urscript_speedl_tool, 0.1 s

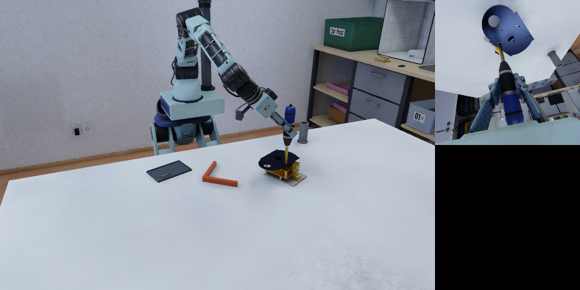R 238 462 1091, 67 71 21, -29 -1 96, 34. Base. Camera 663, 0 43 90, 100 1 0

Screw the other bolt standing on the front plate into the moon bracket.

speedl(in_tool([-0.007, 0.000, -0.007, 0.00, 0.00, 0.00]), a=5)
rq_move(217)
set_base([0.000, 0.000, 0.00])
